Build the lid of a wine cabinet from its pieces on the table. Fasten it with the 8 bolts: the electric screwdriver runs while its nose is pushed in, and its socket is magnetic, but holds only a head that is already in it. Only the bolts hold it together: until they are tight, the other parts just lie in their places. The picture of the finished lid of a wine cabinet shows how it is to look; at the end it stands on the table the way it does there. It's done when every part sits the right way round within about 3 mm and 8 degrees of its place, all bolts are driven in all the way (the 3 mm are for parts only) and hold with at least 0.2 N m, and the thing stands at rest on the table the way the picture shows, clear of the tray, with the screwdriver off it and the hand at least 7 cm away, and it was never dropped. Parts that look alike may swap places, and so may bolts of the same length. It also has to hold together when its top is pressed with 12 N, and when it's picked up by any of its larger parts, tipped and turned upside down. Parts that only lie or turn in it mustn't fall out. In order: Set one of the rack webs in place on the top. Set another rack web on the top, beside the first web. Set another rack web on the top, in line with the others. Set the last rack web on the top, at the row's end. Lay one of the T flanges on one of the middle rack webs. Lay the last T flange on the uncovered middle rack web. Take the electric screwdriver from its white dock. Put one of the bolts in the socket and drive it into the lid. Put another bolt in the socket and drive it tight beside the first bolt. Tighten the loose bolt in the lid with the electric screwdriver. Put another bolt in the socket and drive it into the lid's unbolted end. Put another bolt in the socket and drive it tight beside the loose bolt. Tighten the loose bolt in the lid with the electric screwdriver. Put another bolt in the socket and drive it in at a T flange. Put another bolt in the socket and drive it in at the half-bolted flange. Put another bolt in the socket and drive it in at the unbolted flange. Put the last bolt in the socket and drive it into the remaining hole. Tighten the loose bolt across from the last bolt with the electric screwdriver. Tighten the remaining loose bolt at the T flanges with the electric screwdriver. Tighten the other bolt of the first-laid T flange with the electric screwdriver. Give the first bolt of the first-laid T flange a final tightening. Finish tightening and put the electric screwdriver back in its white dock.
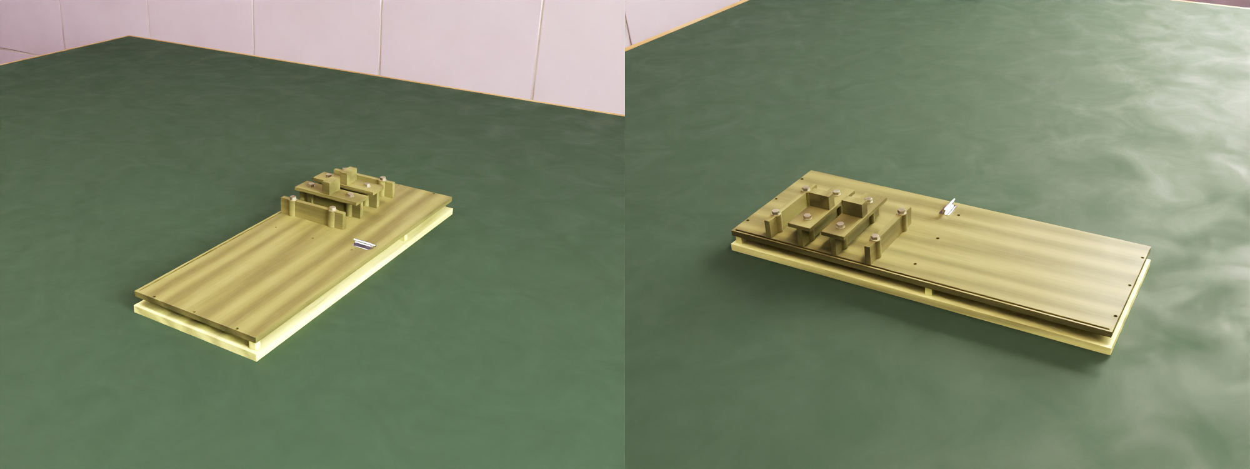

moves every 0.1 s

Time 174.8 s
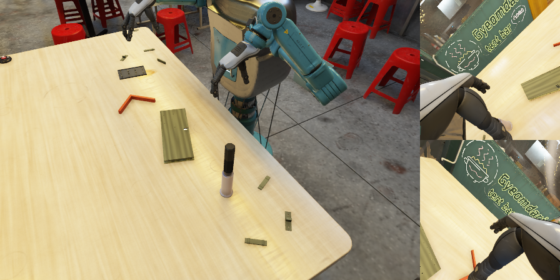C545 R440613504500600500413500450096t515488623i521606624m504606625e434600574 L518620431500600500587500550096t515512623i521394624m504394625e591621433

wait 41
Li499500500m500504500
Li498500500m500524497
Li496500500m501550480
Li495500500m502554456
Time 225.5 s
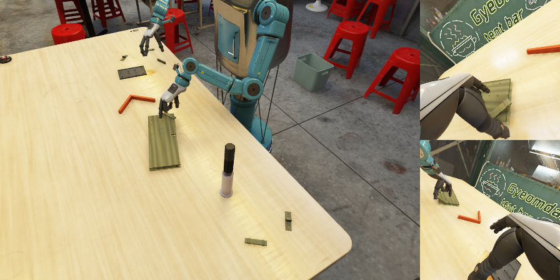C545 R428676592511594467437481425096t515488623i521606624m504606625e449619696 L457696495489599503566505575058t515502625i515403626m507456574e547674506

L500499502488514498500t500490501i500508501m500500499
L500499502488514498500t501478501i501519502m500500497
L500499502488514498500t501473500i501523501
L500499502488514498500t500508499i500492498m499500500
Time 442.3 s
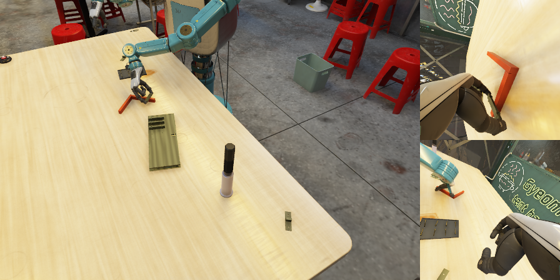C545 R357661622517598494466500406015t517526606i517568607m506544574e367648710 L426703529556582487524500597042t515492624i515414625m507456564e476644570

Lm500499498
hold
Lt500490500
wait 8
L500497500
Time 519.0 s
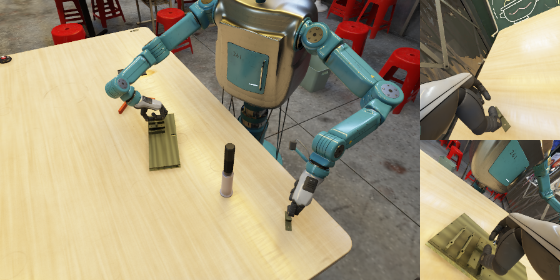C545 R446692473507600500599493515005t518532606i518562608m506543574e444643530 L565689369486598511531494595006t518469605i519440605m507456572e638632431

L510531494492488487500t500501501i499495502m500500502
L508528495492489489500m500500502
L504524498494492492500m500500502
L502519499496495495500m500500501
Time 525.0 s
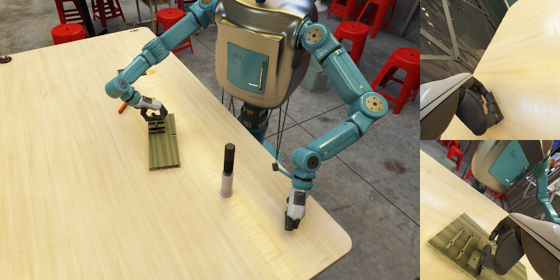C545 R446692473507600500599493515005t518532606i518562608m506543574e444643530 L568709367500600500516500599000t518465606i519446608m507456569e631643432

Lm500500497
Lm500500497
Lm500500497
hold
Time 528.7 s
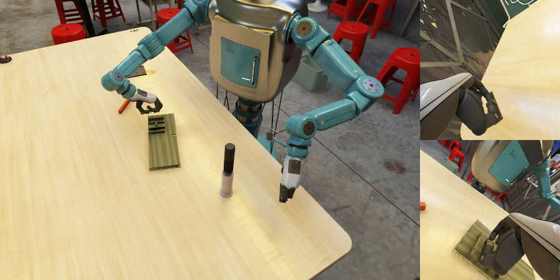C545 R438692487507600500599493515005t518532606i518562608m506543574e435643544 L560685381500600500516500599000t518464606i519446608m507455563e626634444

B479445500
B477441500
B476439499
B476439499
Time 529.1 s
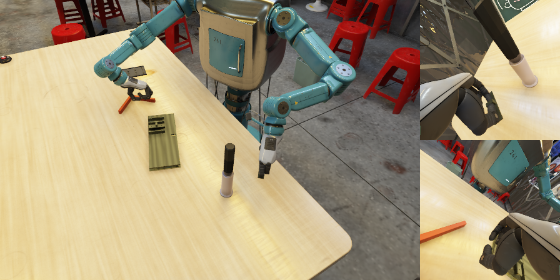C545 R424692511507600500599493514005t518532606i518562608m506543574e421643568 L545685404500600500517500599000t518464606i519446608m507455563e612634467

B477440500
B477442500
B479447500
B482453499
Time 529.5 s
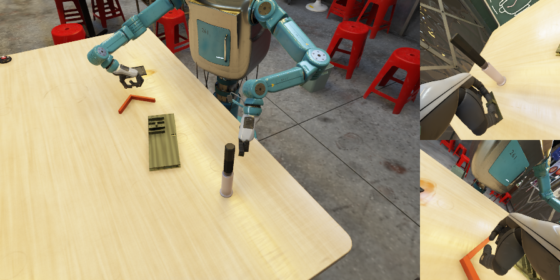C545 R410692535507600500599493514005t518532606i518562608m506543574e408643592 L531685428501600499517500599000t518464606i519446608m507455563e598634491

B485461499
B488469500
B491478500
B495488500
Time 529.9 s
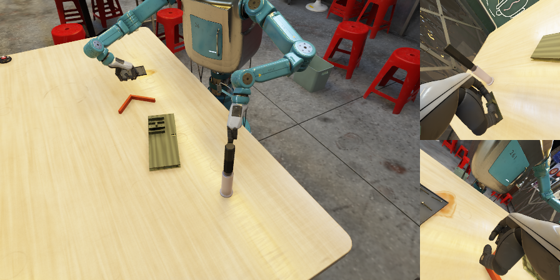C545 R402692548507600500599493514005t518532606i518562608m506543574e400643605 L523685441501600499517500599000t518464606i519446608m507455563e590634504

hold
hold
hold
hold
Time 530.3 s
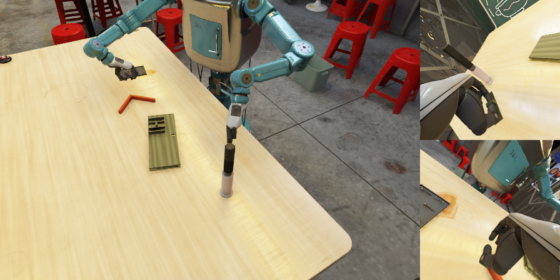C545 R402692548507600500599493514005t518532606i518562608m506543574e399643606 L523685442500600500517500599000t518464606i519446608m507455563e590634505

hold
hold
hold
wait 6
L495500502500501500500
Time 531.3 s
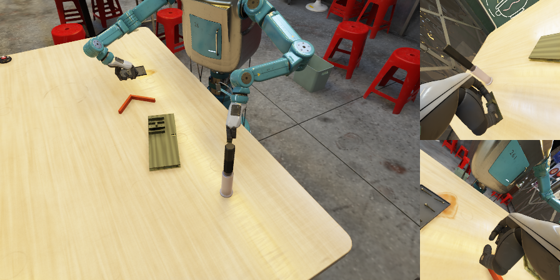C545 R401692549507600500599493514005t518532606i518562608m506543574e399643606 L523685442500600500517500599000t518464606i519446608m507455563e590634505

L489501504500503500500
L479502510500506500500
L470503516500509500500
L461502521499513501500
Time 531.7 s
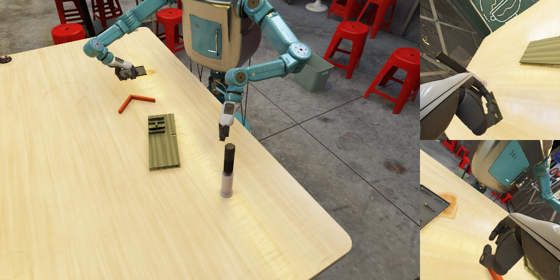C545 R401692549507600500599493514005t518532606i518562608m506543574e399643606 L515686446500600500524500597000t518464606i519446608m507455563e586636504

L455500523499516501500
L451499524500517501500
L450499524500517501500
L450499524499518501500
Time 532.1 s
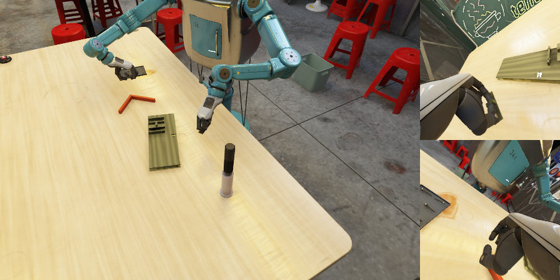C545 R401692549507600500599493514005t518532606i518562608m506543574e399643606 L495686455499600499546501589000t518464606i519446608m507455563e576642502

L449498523499519501500e470506494
L451499523500519501500
L454500523500519502500
L456501523499520502500
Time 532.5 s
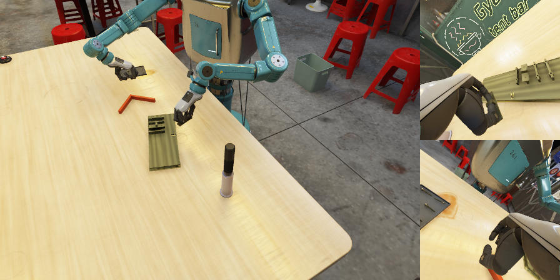C545 R401692549507600500599493514005t518532606i518562608m506543574e399643606 L475686465497600498569503573000t518464606i519446608m507455563e564645500

L457501521499520501500
L459502520500519501500
L461503519500519502500
L465506517499519502500
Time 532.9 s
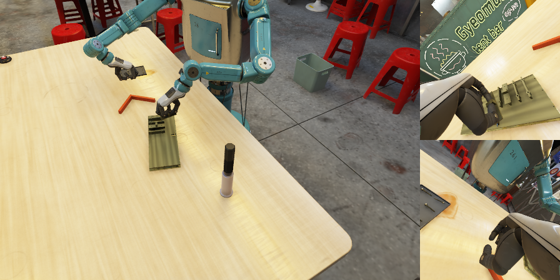C545 R401692549507600500599493514005t518532606i518562608m506543574e399643606 L457686473495600499586505550000t518464606i519446608m507455563e552646500

L468507515499519501500
L472511513499519501500
L477514511499519502500
L486517508500514501500
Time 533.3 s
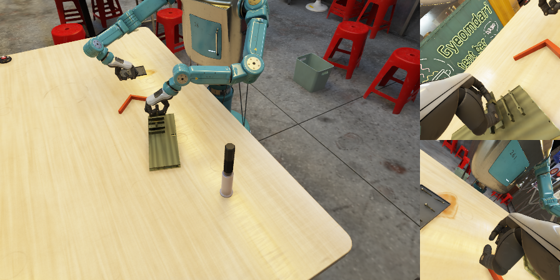C545 R401692549507600500599493514005t518532606i518562608m506543574e399643606 L445691479494600499597507525000t518464606i519446608m507455563e542647501

L495517504500509501500
L499512502
hold
hold
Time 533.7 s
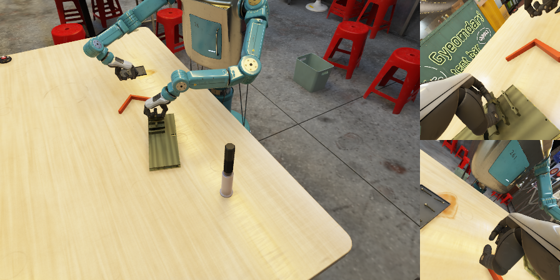C545 R401692549507600500599493514005t518532606i518562608m506543574e399643606 L444695480493600499598507517000t518464606i519446608m507455563e540648502

hold
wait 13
Lt501497499
hold
hold
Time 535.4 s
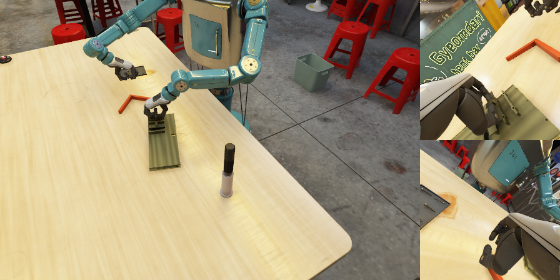C545 R401692549507600500599493514005t518532606i518562608m506543574e399643606 L444695480493600499598507517000t518465606i519446608m507455563e540648502

hold
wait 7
L500503499499499499500
L499508499499497499500
L498512499499496500500
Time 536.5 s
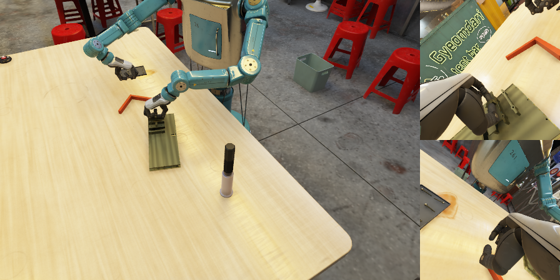C545 R401692549507600500599493514005t518532606i518562608m506543574e399643606 L443697480493600498598507519000t518465606i519446608m507455563e540649502

L499511499499497500500e499502501
L500508500
L500504500
hold
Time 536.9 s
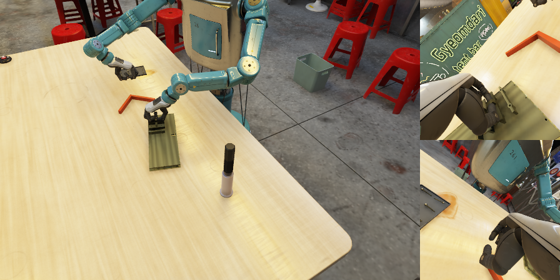C545 R401692549507600500599493514005t518532606i518562608m506543574e399643606 L443700480494600497597507521000t518465606i519446608m507455563e540650503

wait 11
Lt501496498
hold
hold
hold
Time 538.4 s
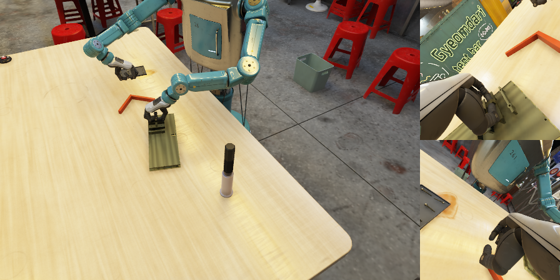C545 R401692549507600500599493514005t518532606i518562608m506543574e399643606 L443700480494600497597507521000t518465606i519446608m507455563e540650503

hold
hold
hold
hold
hold
hold
hold
hold
hold
hold
hold
hold
hold
L499501501
hold
hold
hold
hold
hold
hold
hold
hold
hold
hold
hold
hold
hold
Lt500497499
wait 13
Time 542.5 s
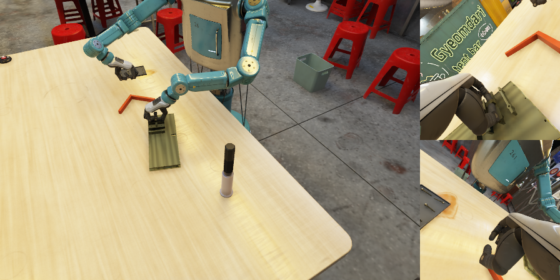C545 R401692549507600500599493514005t518532606i518562608m506543574e399643606 L443701480494600497597507521000t518465606i519446608m507455563e539650503

L501500500499501500500
L501500500498502501500
hold
hold
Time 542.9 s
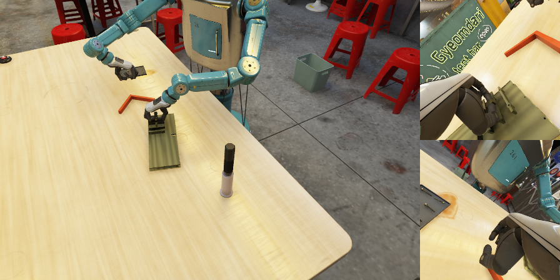C545 R401692549507600500599493514005t518532606i518562608m506543574e399643606 L443701480493600496598508519000t518465606i519446608m507455563e540650503

hold
hold
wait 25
Lt500498499i500503498
Lt500499500i500501500
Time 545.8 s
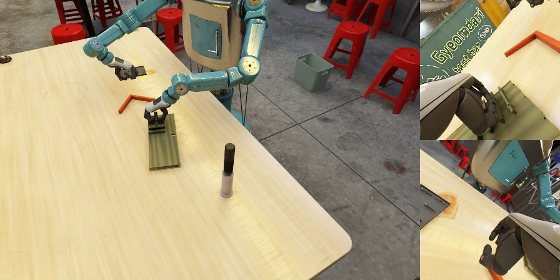C545 R401692549507600500599493514005t518532606i518562608m506543574e399643606 L443701480493600496598508519000t518465606i519446608m507455563e540650503

Lt500501500i500499500
Lt500502500i500498500
Lt500503500i500498499
Lt500503500i500497500
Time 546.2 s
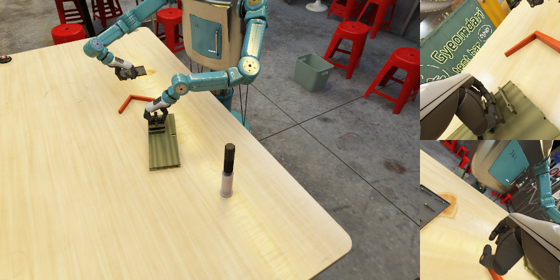C545 R401692549507600500599493514005t518532606i518562608m506543574e399643606 L443701480493600496598508519003t518467606i519444608m507455563e540650503

Lt500503500i500496500m500500501
Lt500501500i499495500m500501505
L500498500t500499500m500500506
L500491500m500500506
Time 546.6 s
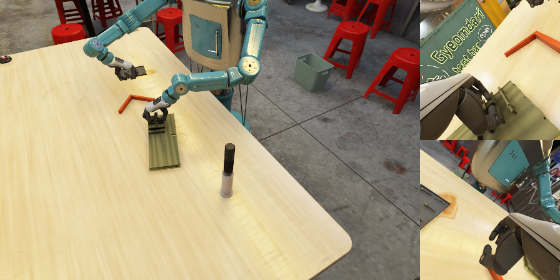C545 R401692549507600500599493514005t518532606i518562608m506543574e399643606 L443700480493600496598508519006t518468606i518439608m507456568e540650503

L500484500m500500506
L500481501
L500482501m500501503
L500489500
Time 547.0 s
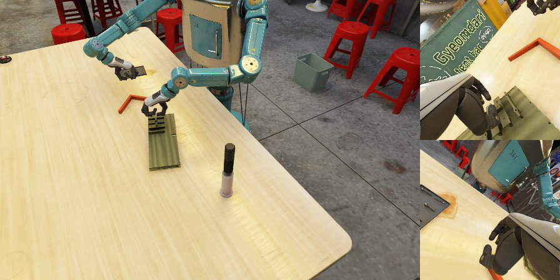C545 R401692549507600500599493514005t518532606i518562608m506543574e399643606 L443693480493600496598508520005t518468606i518438608m507456573e541648501

hold
hold
Lm500500501
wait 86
Lt502499501i500499500
Lt519490503i500495500m499498506
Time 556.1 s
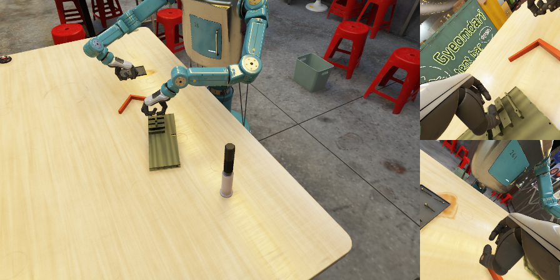C545 R401692549507600500599493514005t518532606i518562608m506543574e399643606 L443693480493600496598508519005t519467607i518438608m507457575e541647501

Lt539475498i502490499m498491518
Lt544459486i503487498m498475527
Lt529449472i504488498m501464528
Lt510459472i501492498m502472518
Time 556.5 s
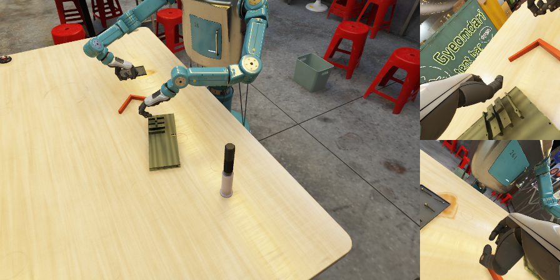C545 R401692549507600500599493514005t518532606i518562608m506543574e399643606 L443693480493600496598508519000t570421590i522423606m506428607e541647501

Lt498476482i502496499m499485508
Lt496491494i501498499m499492502
Lt496497500
Lt498498500
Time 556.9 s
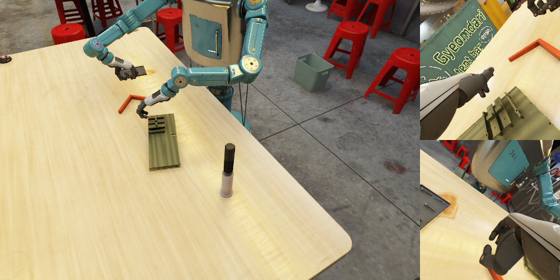C545 R401692549507600500599493514005t518532606i518562608m506543574e399643606 L443693480493600496598508519000t565405580i523420605m505417611e541647501

Lt499499500
L501500499
L504498496499500499500
L510496490497500498500
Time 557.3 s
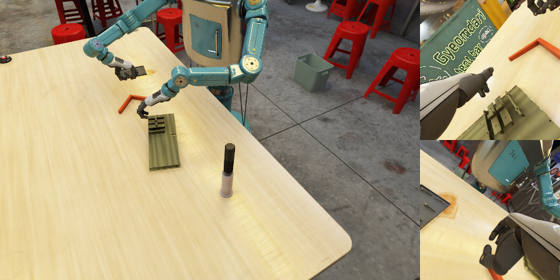C545 R401692549507600500599493514005t518532606i518562608m506543574e399643606 L444692479493600495598507519000t565404580i523420605m505416611e541647501

L517493481495499497500
L523491473492498496500
L528488467490498494500
L532486463488498493500
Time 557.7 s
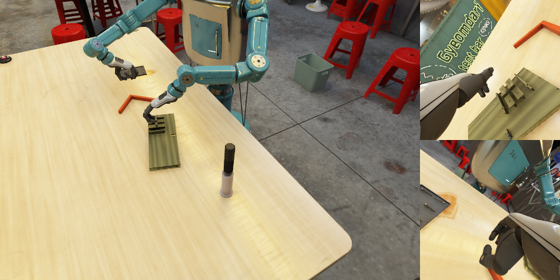C545 R401692549507600500599493514005t518532606i518562608m506543574e399643606 L455688467501598483598503521000t565404580i523420605m505416611e547644498

L533486462487497493500
L532487462486497492500
L530488462485497492500e514486494
L530488461485497492500
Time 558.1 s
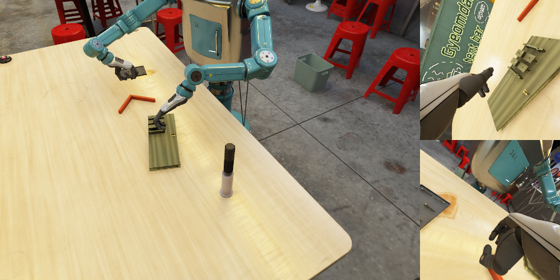C545 R401692549507600500599493514005t518532606i518562608m506543574e399643606 L468682450512592463597497525000t565404580i523420605m505416611e554638496

L531488462484496491500
L532489462484496491500
L532488462484497491500
L532487462483497491500
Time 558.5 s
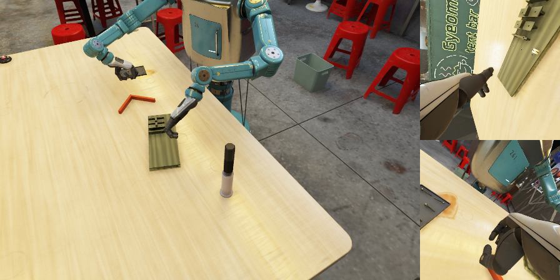C545 R401692549507600500599493514005t518532606i518562608m506543574e399643606 L482677433525579445595491531000t565404580i523420605m505416611e559635495

L531487463483496491500
L531488464483496491500
L530490464483497491500
L529492465483497490500e505496500
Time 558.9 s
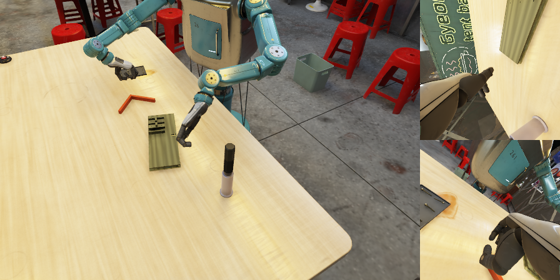C545 R401692549507600500599493514005t518532606i518562608m506543574e399643606 L496671418538560429591488538000t565404580i523420605m505416611e562633495

L529494466483496490500
L526494469484497492500
L524498474486497492500
L520499479488497493500
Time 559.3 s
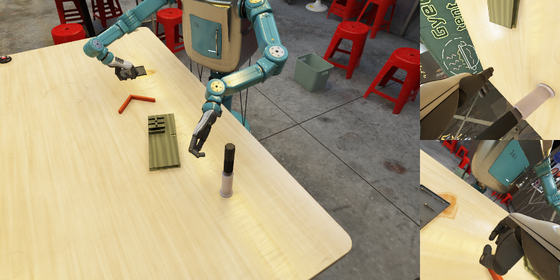C545 R401692549507600500599493514005t518532606i518562608m506543574e399643606 L507669405548538421588485546000t565404580i523420605m505416611e563633495

L516500484491499496500
L512501489495500498500
hold
hold
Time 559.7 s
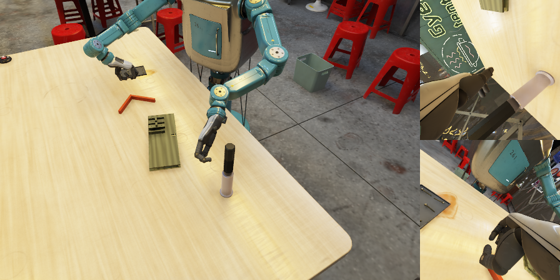C545 R401692549507600500599493514005t518532606i518562608m506543574e399643606 L511669401549532419587486547000t565404580i523420605m505416611e563635495

hold
L500500500
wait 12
L503500498
L508500493
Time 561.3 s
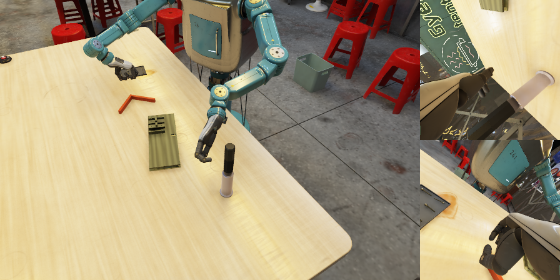C545 R401692549507600500599493514005t518532606i518562608m506543574e399643606 L512669401549532419587486547000t565404580i523420605m505416611e564635495

L515500488
L521500483
L525501480
L523501480
